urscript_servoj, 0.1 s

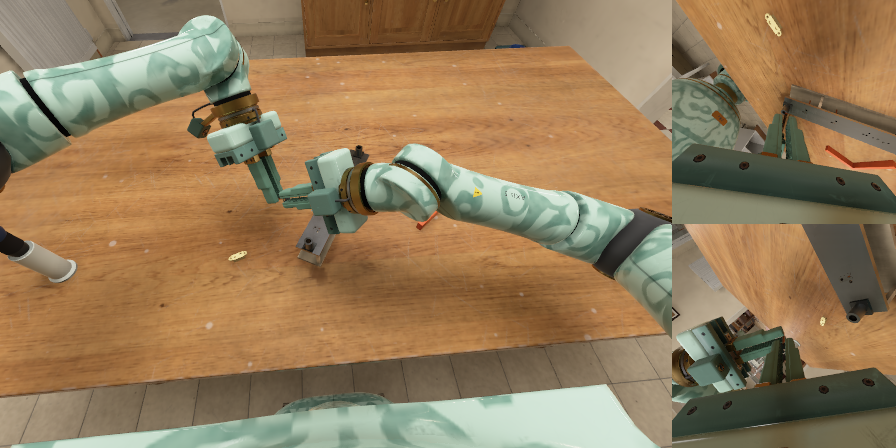R joints 61 34 -69 123 -151 54 120, 460 44 154, 36 78 -51, -58 -24 -78, 6. L joints 94 23 -90 76 155 -113 149, 480 73 142, -50 -26 -83, 78 -56 -30, 7. Torso joints 255. Base. Camera 171 -6 515, 54 -5 -84, -8 -100 0
servoj([1.0671, 0.5878, -1.2020, 2.1482, -2.6378, 0.9492, 2.0943]) # right
rq_move(241) # right
servoj([1.6463, 0.4023, -1.5633, 1.3226, 2.7050, -1.9778, 2.5954]) # left
rq_move(238) # left
set_torso([0.255])
set_base([0.000, 0.000, 0.0000])

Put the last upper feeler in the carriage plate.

servoj([1.0666, 0.5878, -1.2017, 2.1488, -2.6393, 0.9489, 2.0954]) # right
rq_move(255) # right
servoj([1.6451, 0.4047, -1.5628, 1.3258, 2.7023, -1.9735, 2.5976]) # left
rq_move(225) # left
set_base([0.000, 0.000, -0.0001])
